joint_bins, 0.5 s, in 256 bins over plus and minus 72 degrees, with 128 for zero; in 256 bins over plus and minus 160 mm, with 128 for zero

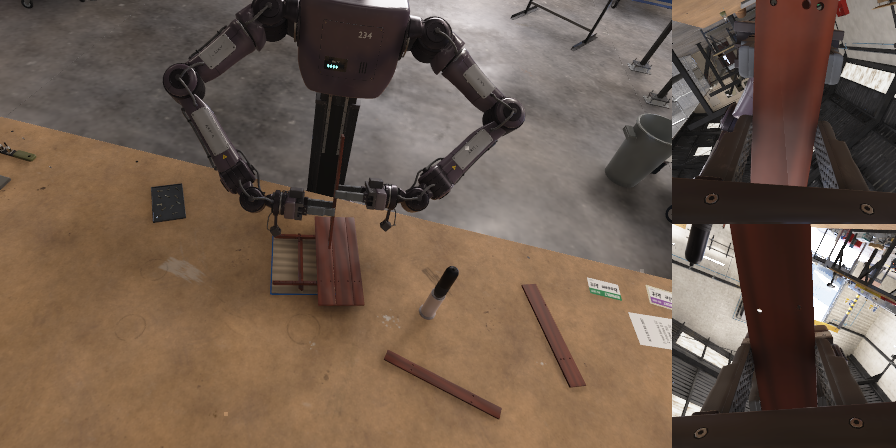R joints 53 47 -89 87 -1 50 23, 480 -8 189, 0 100 0, -87 0 -49, 47. L joints 51 55 -83 100 -5 45 -157, 455 10 233, 1 -100 0, 87 1 50, 47. Torso joints 752. Base. Camera 1233 -70 1038, -63 7 -77, -4 99 12

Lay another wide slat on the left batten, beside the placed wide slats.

128 128 128 128 128 128 128 93 128 128 128 128 128 128 128 161 128 128 128 128
